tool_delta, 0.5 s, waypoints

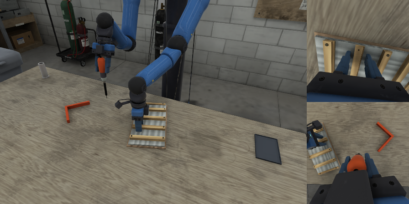R -245 428 875, -11 93 -35, -97 -2 25, 39. L -63 639 705, 1 100 0, 7 0 100, 40. Base. Camera 665, 0 58 82, 100 -1 0

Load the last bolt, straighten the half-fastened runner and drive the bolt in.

R531445515504500491463 L479500461500500499501 B500500500
